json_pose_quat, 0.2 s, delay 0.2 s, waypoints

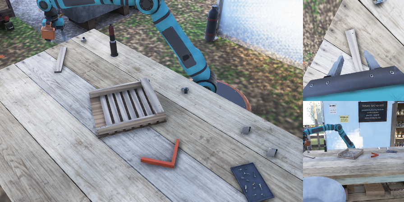R 553 -730 107, 0 0 -100, -76 64 0, 62. Base. Camera 1161 638 889, -52 -52 -68, -69 72 -1
{"arm": {"position": [0.553, -0.730, 0.107], "rotation": [0.001, 0.422, -0.907, 0.000], "gripper": 0.062}, "base": [0.000, 0.000, 0.000]}

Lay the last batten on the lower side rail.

{"arm": {"position": [0.586, -0.689, 0.058], "rotation": [0.005, 0.426, -0.905, 0.001]}}
